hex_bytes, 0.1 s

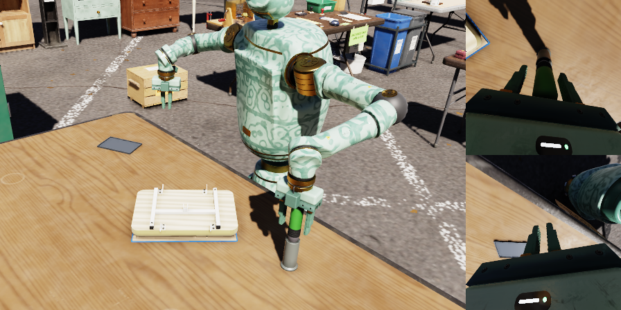R -233 718 1775, 0 100 1, 100 0 -4, 14. L 203 708 975, 0 100 0, 82 0 -57, 62. Base. Camera 849, 3 47 88, 100 -6 0

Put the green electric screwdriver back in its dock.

800800800800800800DF480280278D8008008006F0800800800
